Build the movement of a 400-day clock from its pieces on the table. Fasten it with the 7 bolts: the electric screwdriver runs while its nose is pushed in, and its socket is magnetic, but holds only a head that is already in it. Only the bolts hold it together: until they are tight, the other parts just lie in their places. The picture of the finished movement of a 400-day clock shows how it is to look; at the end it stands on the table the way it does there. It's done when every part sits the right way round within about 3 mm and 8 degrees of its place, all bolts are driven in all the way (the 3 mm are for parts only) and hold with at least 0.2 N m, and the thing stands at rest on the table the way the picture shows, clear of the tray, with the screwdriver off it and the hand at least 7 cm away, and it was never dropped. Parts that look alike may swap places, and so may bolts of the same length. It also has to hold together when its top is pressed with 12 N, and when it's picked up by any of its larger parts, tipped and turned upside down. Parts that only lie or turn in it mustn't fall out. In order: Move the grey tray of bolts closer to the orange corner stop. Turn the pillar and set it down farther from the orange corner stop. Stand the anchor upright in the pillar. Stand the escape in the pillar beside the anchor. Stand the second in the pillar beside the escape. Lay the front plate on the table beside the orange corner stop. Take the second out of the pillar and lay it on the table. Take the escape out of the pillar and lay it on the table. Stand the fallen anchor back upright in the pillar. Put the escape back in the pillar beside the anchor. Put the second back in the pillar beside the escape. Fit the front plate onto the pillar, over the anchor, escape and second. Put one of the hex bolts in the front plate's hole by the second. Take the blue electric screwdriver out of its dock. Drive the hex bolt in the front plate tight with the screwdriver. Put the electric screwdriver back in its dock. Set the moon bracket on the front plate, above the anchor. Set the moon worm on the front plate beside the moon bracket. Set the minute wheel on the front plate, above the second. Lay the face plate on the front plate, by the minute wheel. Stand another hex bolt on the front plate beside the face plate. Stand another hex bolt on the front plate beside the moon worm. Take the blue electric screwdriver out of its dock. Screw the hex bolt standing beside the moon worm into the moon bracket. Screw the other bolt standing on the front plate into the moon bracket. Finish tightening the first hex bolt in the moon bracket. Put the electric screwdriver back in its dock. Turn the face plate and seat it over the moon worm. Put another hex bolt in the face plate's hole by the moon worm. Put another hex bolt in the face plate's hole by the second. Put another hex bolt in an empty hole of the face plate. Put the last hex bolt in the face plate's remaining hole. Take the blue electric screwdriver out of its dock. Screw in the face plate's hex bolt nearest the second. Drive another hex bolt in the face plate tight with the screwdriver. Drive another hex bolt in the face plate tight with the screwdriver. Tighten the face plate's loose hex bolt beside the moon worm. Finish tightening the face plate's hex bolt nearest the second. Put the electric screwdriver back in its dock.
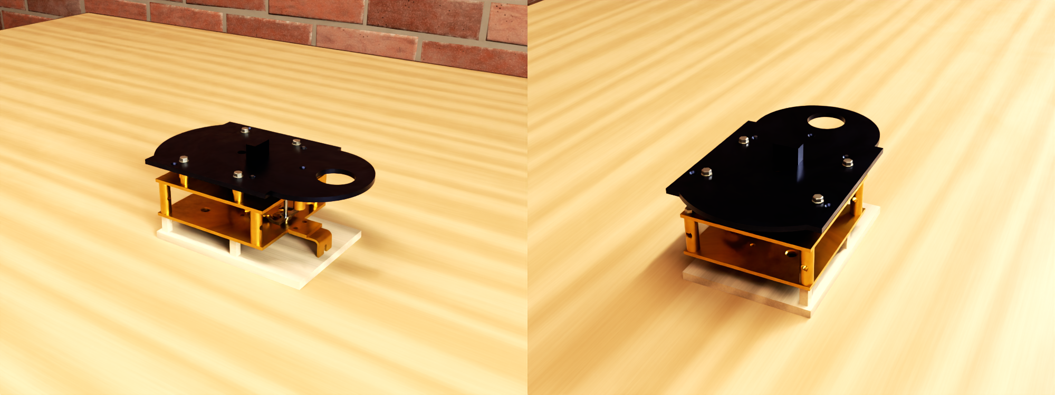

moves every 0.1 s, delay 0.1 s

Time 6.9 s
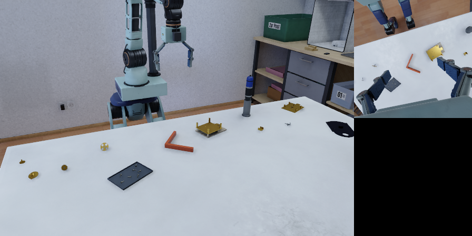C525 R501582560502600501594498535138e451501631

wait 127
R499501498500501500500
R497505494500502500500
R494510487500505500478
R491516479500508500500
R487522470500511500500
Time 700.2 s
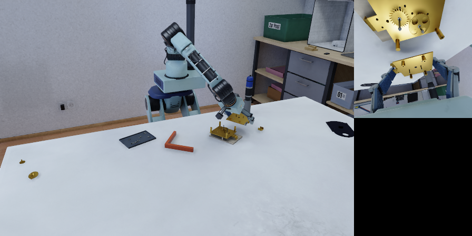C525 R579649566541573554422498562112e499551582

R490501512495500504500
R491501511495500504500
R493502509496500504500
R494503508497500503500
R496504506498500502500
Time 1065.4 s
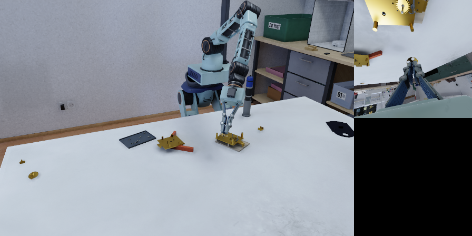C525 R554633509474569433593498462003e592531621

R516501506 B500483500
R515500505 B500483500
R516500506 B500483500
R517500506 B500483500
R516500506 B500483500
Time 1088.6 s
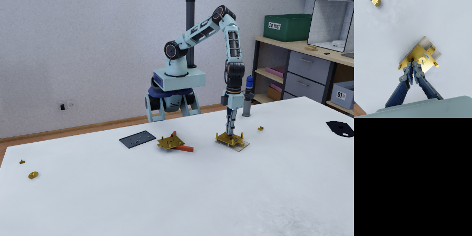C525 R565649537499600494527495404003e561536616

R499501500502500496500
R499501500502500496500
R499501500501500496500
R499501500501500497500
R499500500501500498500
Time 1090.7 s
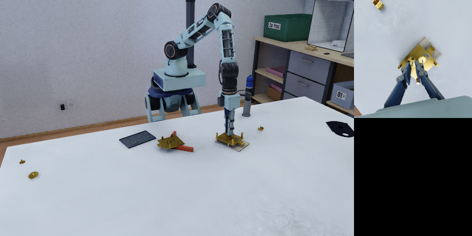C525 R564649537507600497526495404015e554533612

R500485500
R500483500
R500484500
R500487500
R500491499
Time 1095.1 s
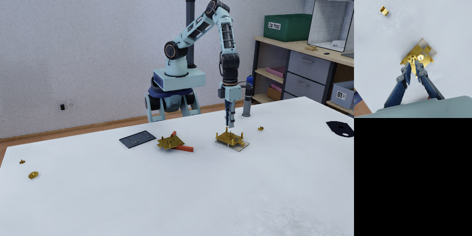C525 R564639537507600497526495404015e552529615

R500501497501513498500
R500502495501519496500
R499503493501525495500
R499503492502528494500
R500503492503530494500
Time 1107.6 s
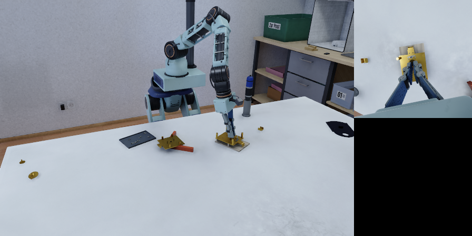C525 R564649529522597495441510420005e553537608

hold
hold
hold
hold
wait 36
R501500500501501503500
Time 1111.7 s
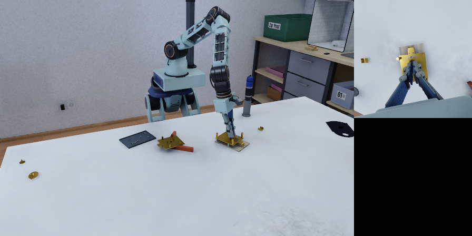C525 R564649529522597495441510420003e552537608

R502500500501502506500
R502501500501502507500
R502501500501502507500
R502502500501503507500
R502502500501503507500
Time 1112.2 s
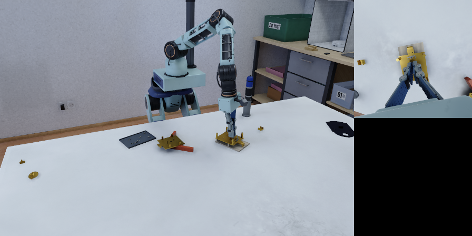C525 R565649529511599497437505422003e557540609

R502502499501502507500
R502501499502502507500
hold
R500502500500501501500
hold
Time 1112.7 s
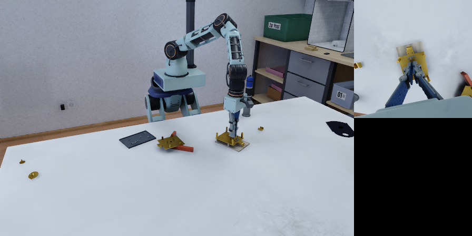C525 R566649529500600499434499425003e562545610

hold
Re493494497
hold
hold
hold
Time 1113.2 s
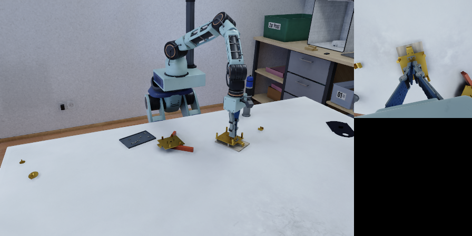C525 R566649529500600499434499425003e560543610

hold
hold
hold
hold
hold
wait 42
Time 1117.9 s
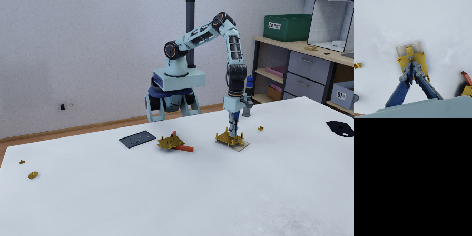C525 R566649529500600499434499425003e560543610

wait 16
R500501500500499500500
R500501500500498501500
R500501500500497501500
R500501500500497500500
R500501500500497500500
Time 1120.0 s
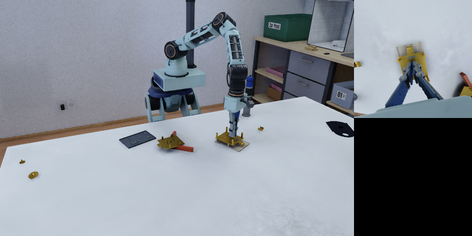C525 R566649529499600499436499423003e560543610

hold
hold
hold
hold
Re496497498
hold
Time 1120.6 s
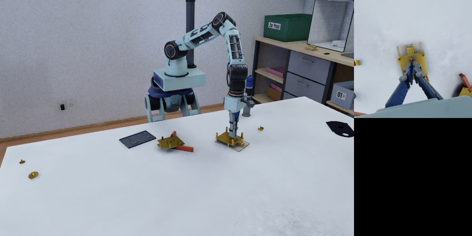C525 R566649529499600498438498422003e560543610

hold
hold
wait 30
R500501500499500500500
R500501501498501501500
R501501501496501502500
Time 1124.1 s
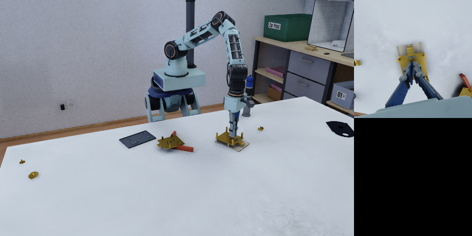C525 R566649529500600498438498422003e559542610

R501501501496500503500
R501500501496500503500
R501500501496500503500
R501500501495501503500
R501501501495501503500
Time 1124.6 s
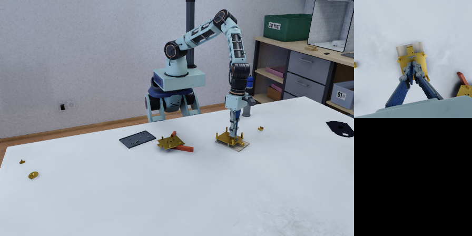C525 R566649530495600491437490423003e563541615

R500500501496500503500
R500500500
hold
hold
hold
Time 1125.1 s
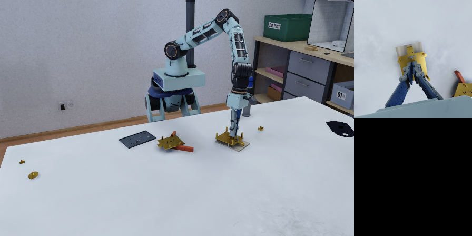C525 R567649530491598485438483424003e566541619

Re495496497
hold
hold
hold
hold
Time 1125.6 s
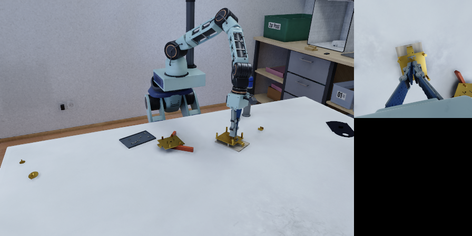C525 R567649530491598485438483424003e564539618

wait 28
R500500500500500500514
R500500500500500500503
hold
hold
R500500500500500500504
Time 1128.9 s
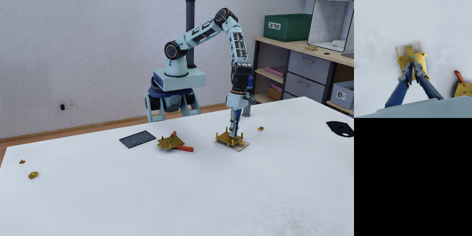C525 R567649530491598485438483424008e564539618

hold
hold
R500498501
R500494501
R500489500
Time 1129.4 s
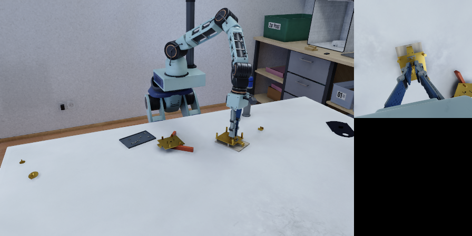C525 R567649530491598485438483424012e564539618

R500484500
R500482500
R500484500
R501488500
R501493500
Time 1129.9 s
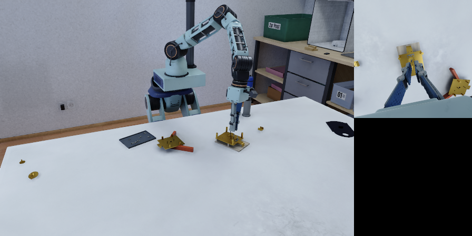C525 R567641531491598485438483424012e563535620

hold
hold
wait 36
R499500500
R496499500500497500500
R492498500499492500540
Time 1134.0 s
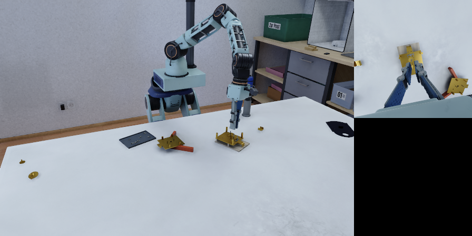C525 R567639531491599485438483424012e562535620

R486497500498485500540
R479496499498478500540
R472496499497472501540
R469496500497468502540
R468496500496467503540
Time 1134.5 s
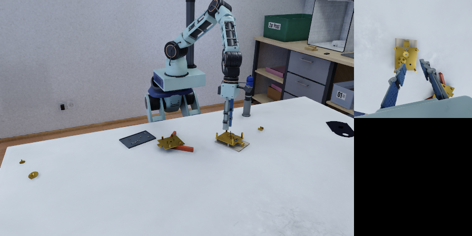C525 R559638530496598480460480410047e554526620

R467497499495467503540
R468498499495467504540
R467498499494466505529
R467500500493466505500
R467501500493467505500
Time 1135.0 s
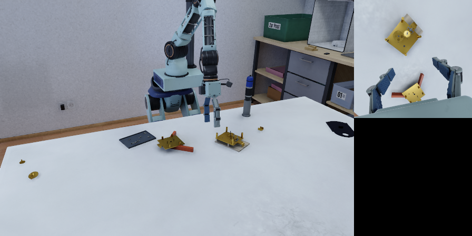C525 R541636530506595470528470409125e534514618

R467501500493468506500
R467501499492468507500
R468503500491468508500
R467504500491469508500
R466505500490470508500
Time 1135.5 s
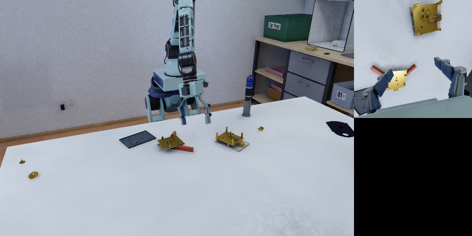C525 R523637531515591462578466448126e509509615

R467505500490471508500
R467507500490470510500
R467507499489470510500
R467508499488470510500
R468508499487472510500
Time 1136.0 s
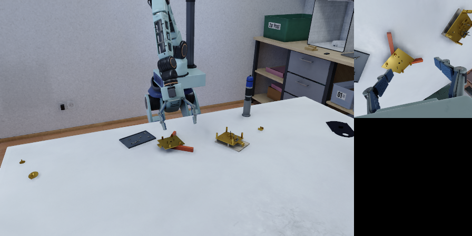C525 R507640532522587457597476499126e478512615

R474512498489477509500
R482515496492483507500
R490517494494489505500
R495517493497494503500
R500514495499498501500
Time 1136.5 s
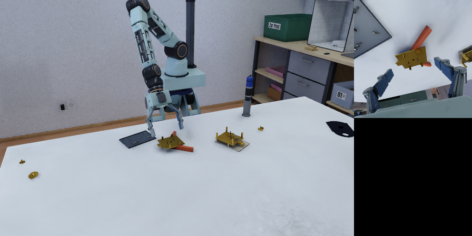C525 R492648531528582450589497545126e455523617

R501510497
R500504499
hold
R501501500
hold
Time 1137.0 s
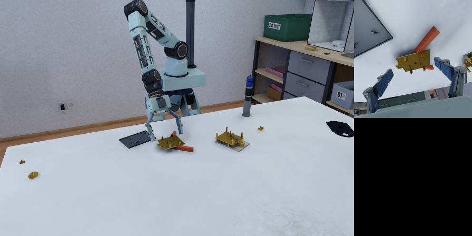C525 R492652529528582450588498547126e454527614

R500500500
hold
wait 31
R500501499
R501503498
R502507497
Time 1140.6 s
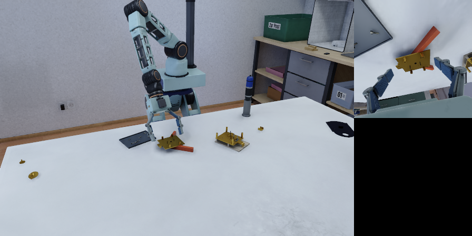C525 R492653529528582450588498547126e454527614

R503509496
R503509495
R503509495
R502507496
R500504497
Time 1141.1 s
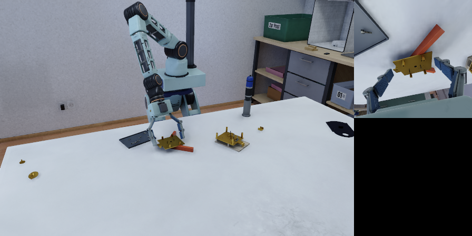C525 R494657526528582450588498547126e454530610

R500502499
hold
hold
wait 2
R500500500500500500473
hold
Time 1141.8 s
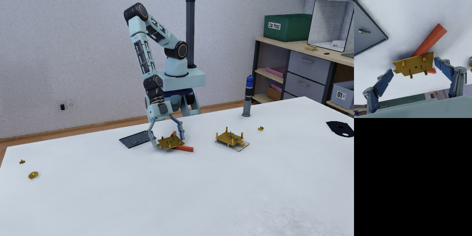C525 R494658526528582450588498547126e454531609

hold
hold
hold
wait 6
R500499500
R500497500
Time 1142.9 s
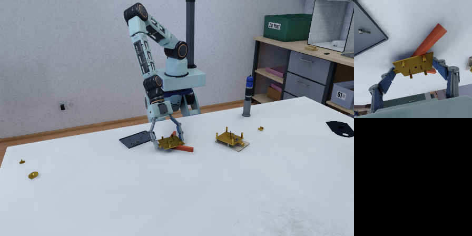C525 R494658526528582450588498547112e454532609

R501492500
R501487500
R500484500
R499486500
R499489500
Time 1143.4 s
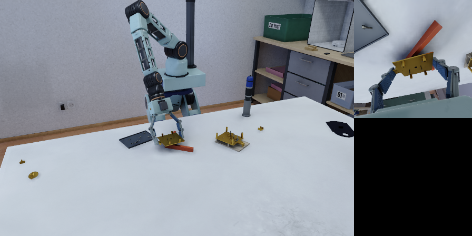C525 R494654526528582450588498547112e456528611

R499494500
hold
hold
hold
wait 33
R502499501500499500500
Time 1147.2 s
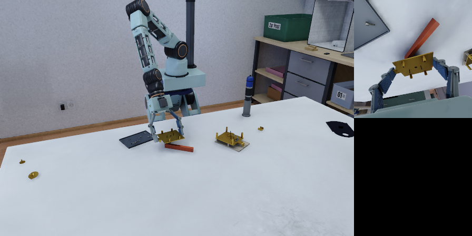C525 R494651526528582450588498547112e456526612

R506497502501497501500
R512494503502493503500
R522490505504487505500
R532488507506482506500
R540486509506478506500e532488493
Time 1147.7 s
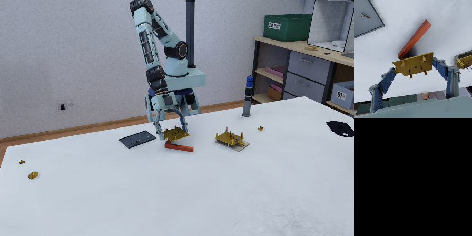C525 R501648528531586459580500560112e461523611

R544486510507475506500
R546486511507473504500
R547487511506472503500
R547489512505472501500
R548491512505472499500
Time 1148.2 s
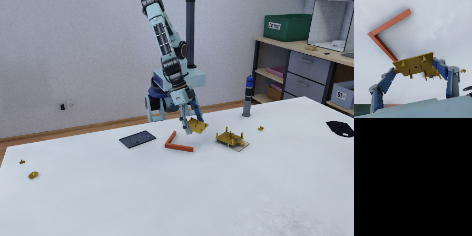C525 R525640533537592486543497590112e475520606

R549492512505471497500
R547493511505472496500
R548494511505472494500
R548495510504472492500
R547496510503473490500
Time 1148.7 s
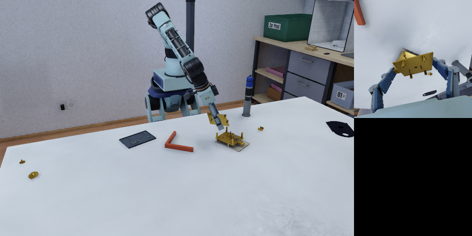C525 R548637539541590514494487599112e481531595

R548497511503474488500
R548498511503475487500
R546500511503476486500
R543503511503478486500
R538508510502481487500
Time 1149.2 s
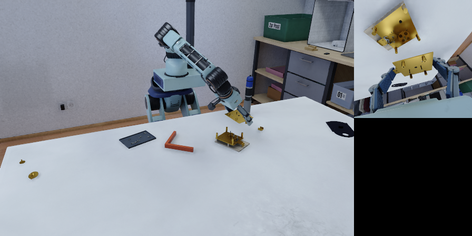C525 R576636544546577544440490579112e492551581

R528514507501487490500
R519519505501492492500
R508520501500497496500
R502518500
R500513500
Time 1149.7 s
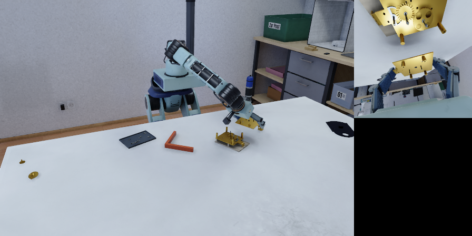C525 R587645547547569555426498567112e503569576

R500508500
hold
hold
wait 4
R500500500
hold
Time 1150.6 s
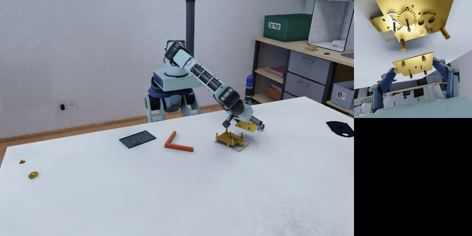C525 R587648547547570554426498567112e503571575

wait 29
R498498499
R495495497
R490492494
R486490491
R481490488500500502500
